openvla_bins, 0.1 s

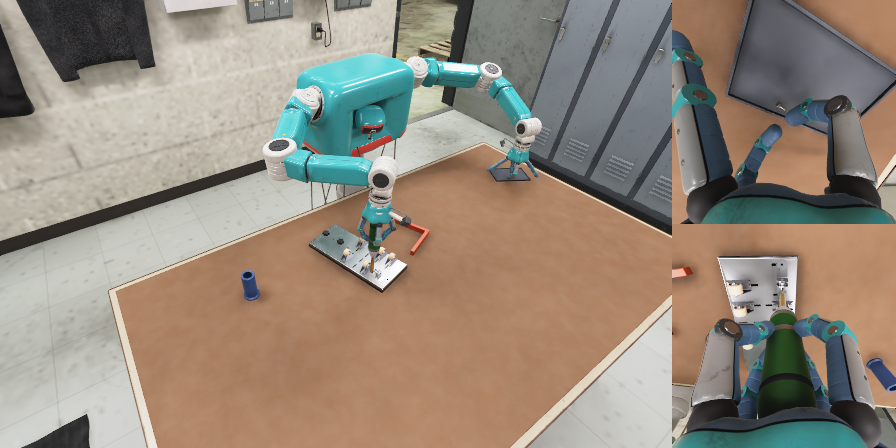R 111 38 1079, -4 77 64, -100 1 -7, 28, tips 0 -21 121, 22 0 122, 0 20 123, -19 0 122. L 742 -209 1590, 0 76 64, 27 -62 74, 11, tips 0 12 111, 93 0 111, 0 -12 111, -96 0 109. Base. Camera 895, 0 -76 -65

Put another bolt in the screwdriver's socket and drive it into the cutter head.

128 129 129 128 128 128 26 128 128 128 128 128 128 128 128 128 128 128 128 128 128 128 128 128 128 22 128 128 128 128 128 128 128 128 128 128 128 128 128 128 128
